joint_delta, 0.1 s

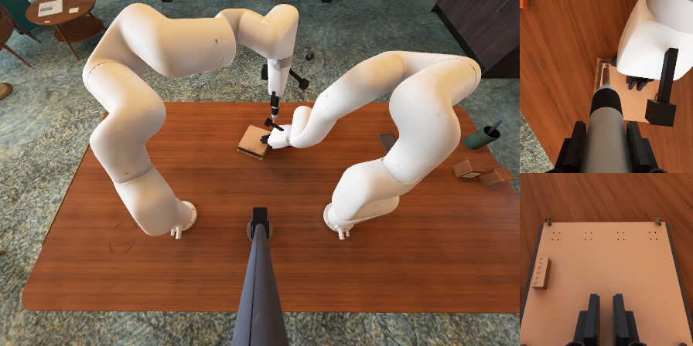R joints 12 12 22 144 130 28 -159, 413 -27 57, 31 71 -64, 92 -40 0, 10. L joints 48 18 -5 90 1 73 117, 467 -59 256, 0 0 -100, -96 26 0, 31. Camera -100 0 786, 42 0 -91, 0 -100 0

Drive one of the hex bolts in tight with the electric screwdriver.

R501505500499502498498501 L500499500518500483500469
